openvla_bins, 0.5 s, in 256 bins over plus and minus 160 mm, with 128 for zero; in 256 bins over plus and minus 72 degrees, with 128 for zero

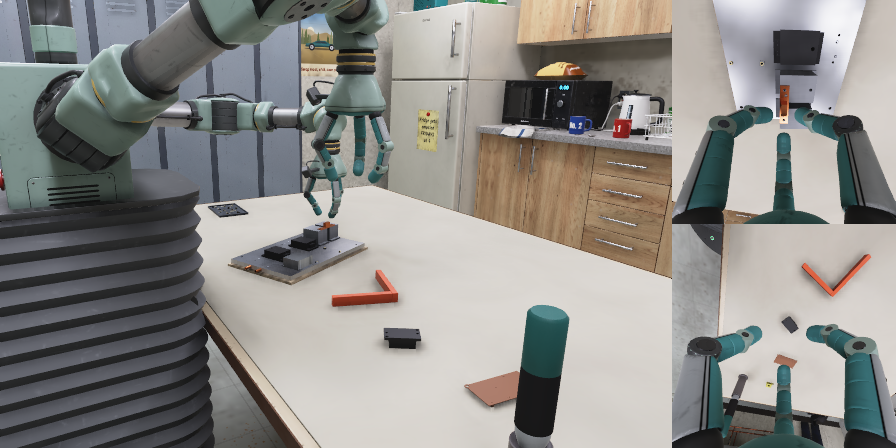R 30 -85 807, 0 96 27, 95 -8 31, 58, tips 0 -37 147, 32 19 147, -32 19 146. L -21 -35 1304, -1 96 29, -100 -4 7, 30, tips 0 23 147, 20 -11 146, -20 -12 147. Base. Camera 421, 1 -96 -27

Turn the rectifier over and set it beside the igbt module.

128 128 128 128 128 128 104 128 128 128 128 128 128 128 128 128 128 122 126 128 128 128 54 128 128 128 128 128 128 128 128 128 128 128 128
